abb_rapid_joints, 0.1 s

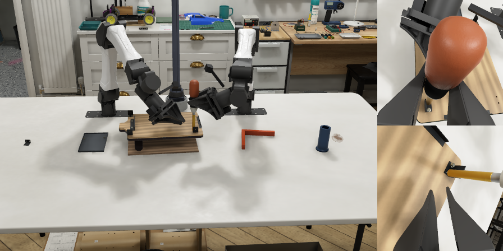R joints 29 11 109 21 65 72, 386 8 118, 29 64 -71, 44 57 69, 16. L joints 13 23 86 64 28 98, 406 44 208, -14 -87 -47, -99 16 0, 29. Camera 1876 -40 835, -90 5 -44, 5 100 0
T_ROB_R: MoveAbsJ [29.3,11.5,108.8,21.3,65.4,71.6], vmax, fine, tool0;
T_ROB_R: g_MoveTo 16.3;
T_ROB_L: MoveAbsJ [13.2,23.3,86.2,63.6,28.3,98.1], vmax, fine, tool0;
T_ROB_L: g_MoveTo 29.2;

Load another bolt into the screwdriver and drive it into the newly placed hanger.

T_ROB_L: MoveAbsJ [13.2,23.7,86.2,63.7,28.1,98.1], vmax, fine, tool0;
T_ROB_L: g_MoveTo 19.0;
